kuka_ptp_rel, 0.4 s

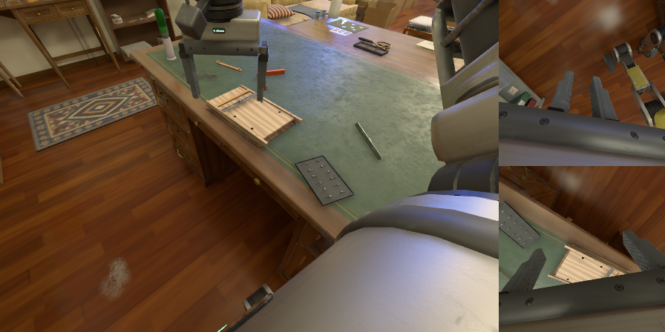R joints 118 48 -104 105 -70 93 -87, 422 -205 257, 0 0 -100, 62 79 0, 110. L joints 101 71 -79 118 -76 107 12, 355 299 255, 0 0 -100, -62 -78 0, 25. Torso joints 354. Base. Head -34 50. Camera 104 -42 463, 54 -36 -77, -55 -83 0

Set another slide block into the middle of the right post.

R: PTP_REL {A1 0.62, A2 3.36, A3 -0.21, A4 2.00, A5 -0.29, A6 0.98, A7 0.94}
L: PTP_REL {A1 -0.47, A2 -3.78, A3 -0.10, A4 -2.04, A5 -0.47, A6 -0.39, A7 -0.47}
L: GRIP(24.5)
SET_base({forward 0.0, left 0.0, turn_left 8.42})
